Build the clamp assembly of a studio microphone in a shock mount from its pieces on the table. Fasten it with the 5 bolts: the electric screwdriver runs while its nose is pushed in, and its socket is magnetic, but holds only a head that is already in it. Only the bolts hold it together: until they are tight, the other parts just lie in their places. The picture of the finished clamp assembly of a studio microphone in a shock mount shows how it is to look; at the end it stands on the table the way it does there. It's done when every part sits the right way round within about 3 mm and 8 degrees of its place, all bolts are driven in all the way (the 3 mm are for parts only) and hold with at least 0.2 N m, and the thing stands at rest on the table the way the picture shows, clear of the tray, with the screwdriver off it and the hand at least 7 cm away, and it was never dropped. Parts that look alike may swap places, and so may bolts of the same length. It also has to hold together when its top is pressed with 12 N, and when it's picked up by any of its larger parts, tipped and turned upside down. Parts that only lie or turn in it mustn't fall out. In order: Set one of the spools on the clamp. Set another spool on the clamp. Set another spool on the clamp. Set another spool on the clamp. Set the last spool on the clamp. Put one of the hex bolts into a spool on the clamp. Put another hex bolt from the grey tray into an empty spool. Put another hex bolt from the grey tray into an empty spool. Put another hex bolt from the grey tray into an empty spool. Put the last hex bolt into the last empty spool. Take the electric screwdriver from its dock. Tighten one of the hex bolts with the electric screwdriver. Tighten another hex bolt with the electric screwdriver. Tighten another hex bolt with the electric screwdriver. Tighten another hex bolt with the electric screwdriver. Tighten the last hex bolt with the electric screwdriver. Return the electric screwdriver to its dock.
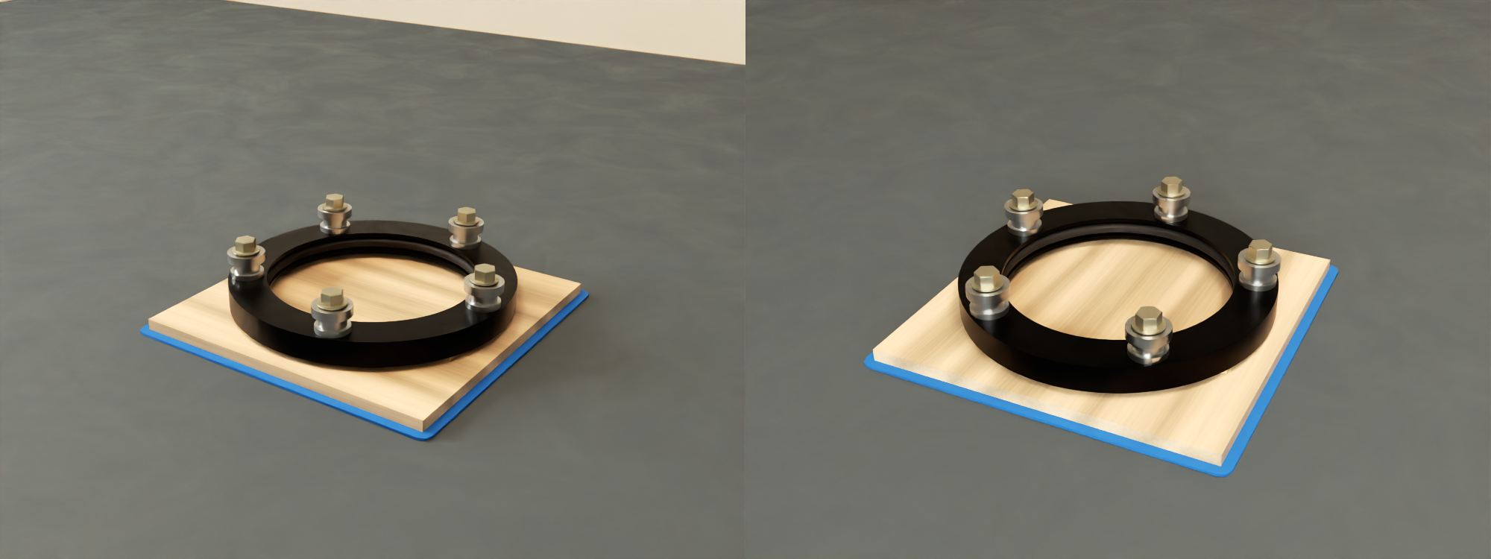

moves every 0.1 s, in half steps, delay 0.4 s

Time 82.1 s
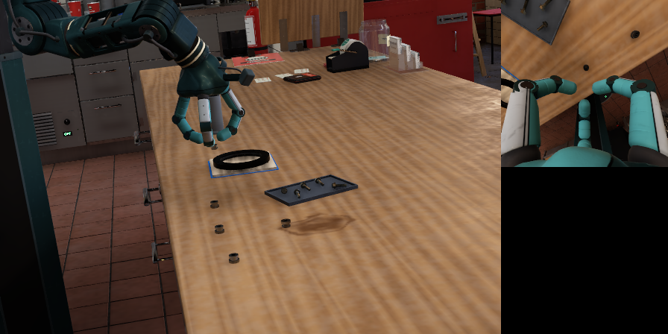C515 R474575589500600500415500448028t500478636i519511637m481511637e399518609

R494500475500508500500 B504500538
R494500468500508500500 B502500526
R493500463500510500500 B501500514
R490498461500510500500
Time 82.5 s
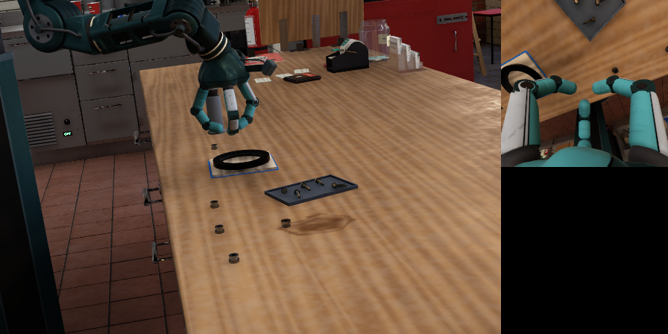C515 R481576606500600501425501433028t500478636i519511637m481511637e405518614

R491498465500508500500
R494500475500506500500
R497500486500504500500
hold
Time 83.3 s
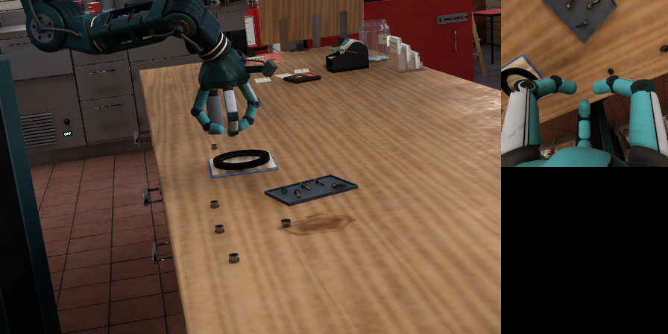C515 R481575601500600501423501437028t500478636i519511637m481511637e406518614

hold
hold
hold
hold
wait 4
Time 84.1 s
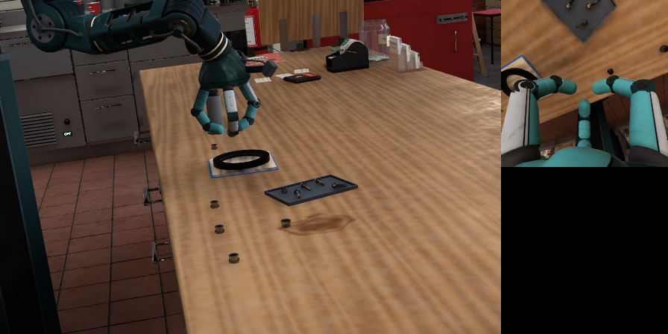C515 R481575601500600501423501437028t500478636i519511637m481511637e406518614

R500498500e500510500
Re500518500
Re500522500
Re502524500
Re502528500
Re504532499
Re506534499
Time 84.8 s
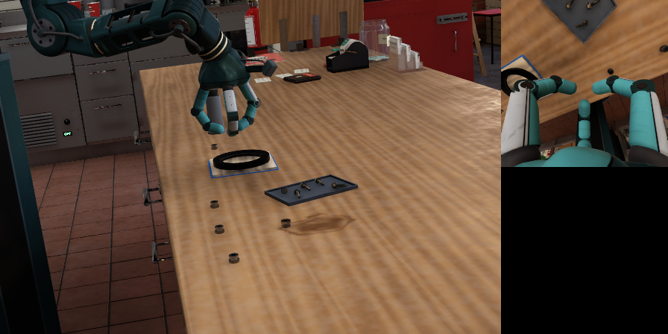C515 R481575601500600501423501437028t500478636i519511637m481511637e406520614

Re507536496
Re507538496
Re509540496
Re511542495
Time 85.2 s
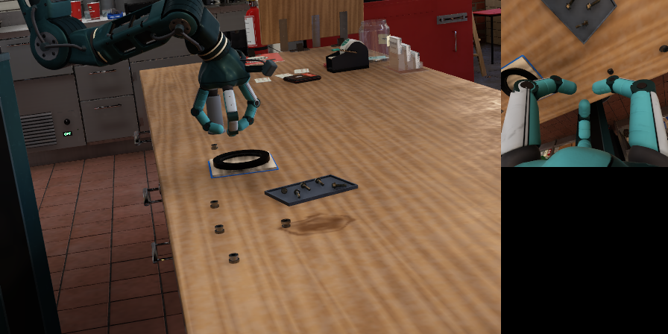C515 R481575601500600501423501437028t500478636i519511637m481511637e406526614

Re513542495
Re515540494
Re515538494
Re517538494
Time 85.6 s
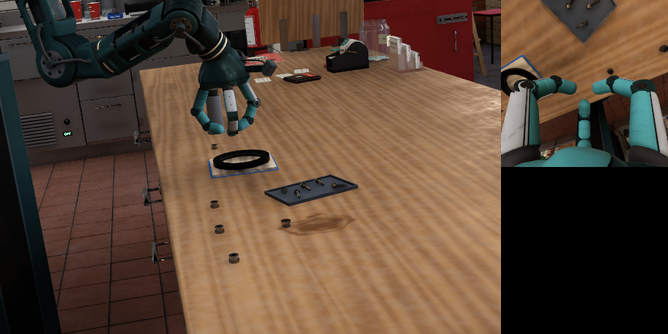C515 R481575601500600501423501437028t500478636i519511637m481511637e408534613

Re517536494
Re517532494
Re517528494
Re515526494
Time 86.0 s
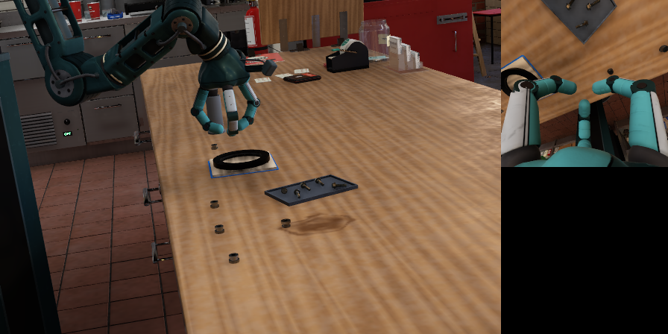C515 R481575601500600501423501437028t500478636i519511637m481511637e410543612

Re513524495
R500502500e511520495
hold
Re507512496
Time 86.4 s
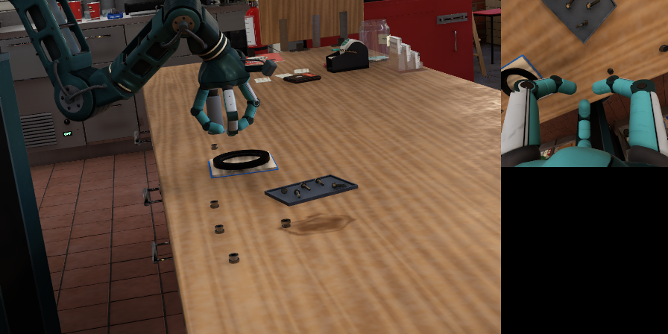C515 R481575601500600501423501437028t500478636i519511637m481511637e414550611

hold
hold
hold
hold
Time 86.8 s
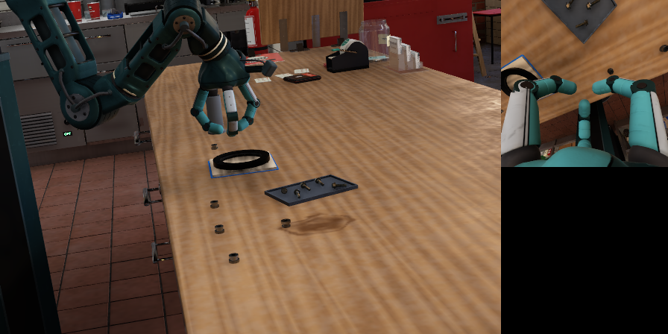C515 R481575601500600501423501437028t500478636i519511637m481511637e416555610

hold
hold
hold
hold
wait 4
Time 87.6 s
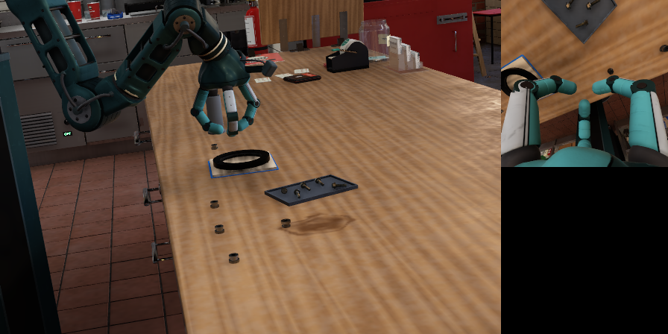C515 R481576601500600501423501437028t500478636i519511637m481511637e417556609

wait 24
R499500502
R498502517498496500500
R495504536496492501500
R494506551496490501500
R492506560496490501500
R490508575494486501500
R487510590493484504500
R485512596493482504500
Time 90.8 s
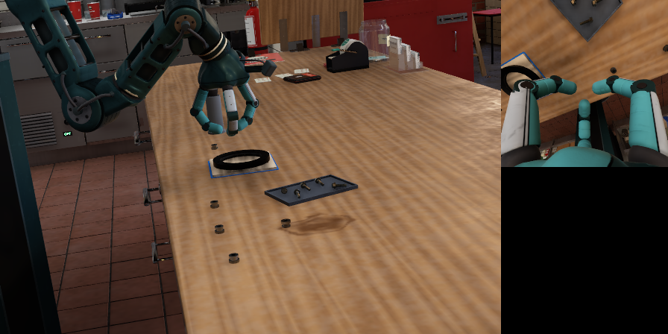C515 R480576605500600499425500434028t500478636i519511637m481511637e416556611

R485512598493482504500
R485514598493482504500
R485516598493482504500
R485518596495482503500
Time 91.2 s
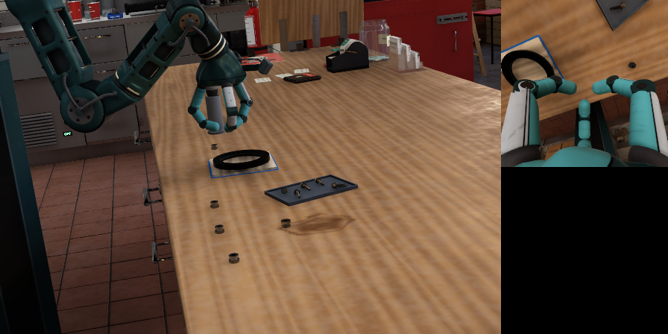C515 R478577618499600495430496428028t500478636i519511637m481511637e413557617

R485520596495482505500
R487522596495482505500
R487522596493482504500
R486526594493482506500
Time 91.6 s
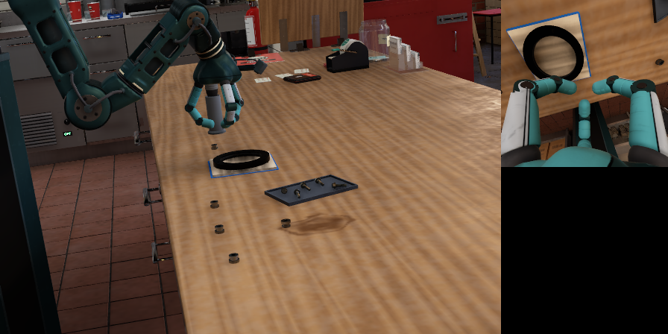C515 R474581643497599488443488419028t500478636i519511637m481511637e412558625

R486528594495482505500
R486530594495482505500
R486530594495482505500
R487528588497484505500
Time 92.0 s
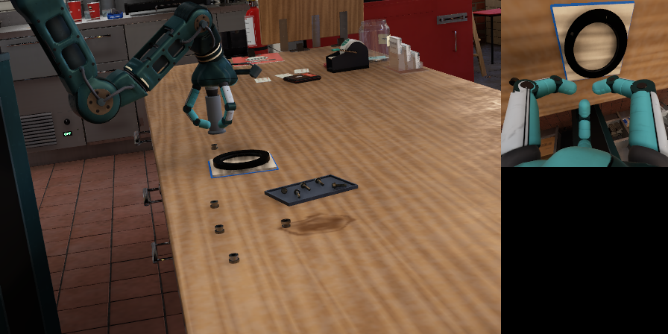C515 R471586664495598481455481413028t500478636i519511637m481511637e414556632

R490528575497488505500
R493526547499492502500
R497522521500496502500
R499514504
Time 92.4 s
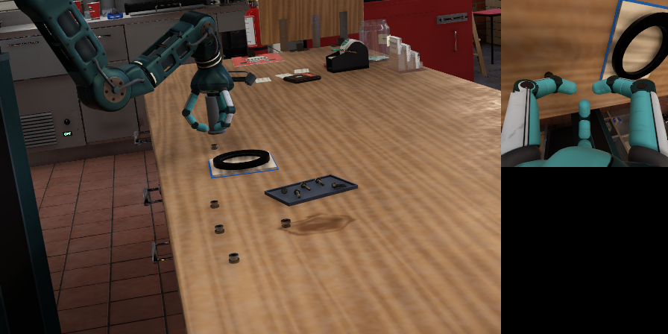C515 R467592685494597475469474409028t500478636i519511637m481511637e418553643

hold
hold
hold
hold
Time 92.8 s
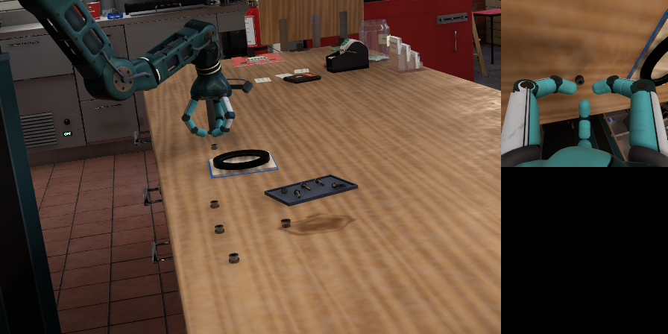C515 R466598696493596472476471407028t500478636i519511637m481511637e420550650

hold
hold
hold
hold
hold
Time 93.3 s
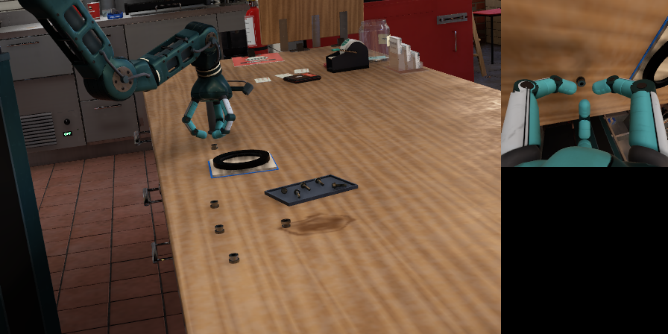C515 R466599696493596473476472407028t500478636i519511637m481511637e420550650

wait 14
R500502500
R500506498
R500512498
R501520498
R502522500
R500518500
R498512500t500503500i497498500m503498500
R498506500t500504500i496497500m504497500
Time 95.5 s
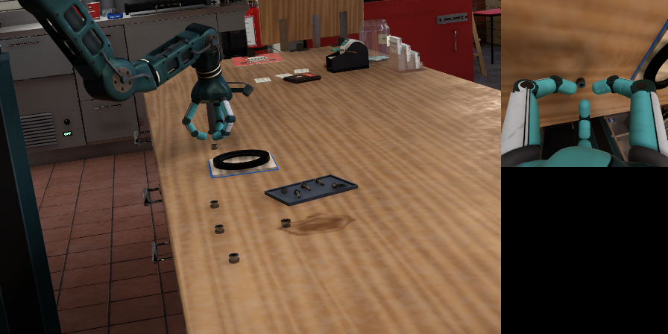C515 R466600696493596473476472407028t500478636i519511637m481511637e419550649

R500506500t500504500i496497500m504497500
R500506498t500504500i495497500m505497500
Rt500504500i495497500m505497500
R499504496498500500500i495497500m505497500
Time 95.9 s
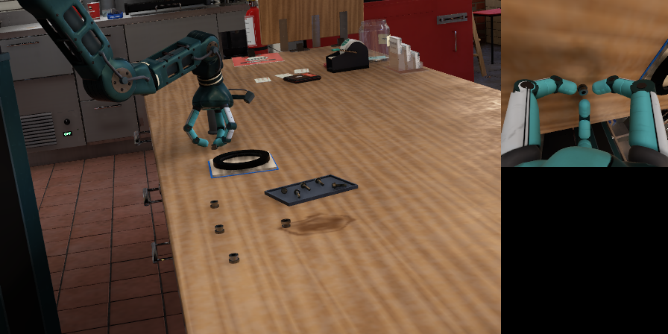C515 R466604696493596473475472407026t500479636i519511637m481511637e419550649

Rt500504501i495497500m505497500
Rt500501500i500500499m500500499
Ri497498497m503498497
Rt500501498
